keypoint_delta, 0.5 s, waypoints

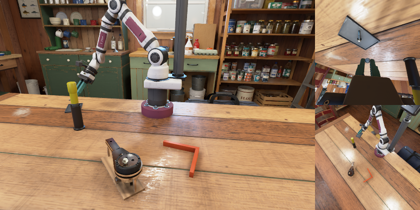R -431 312 872, -47 74 -48, 77 7 -63, 13. Camera 395, 0 38 93, 100 -1 0

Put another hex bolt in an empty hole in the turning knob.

R481397416543526505529531538
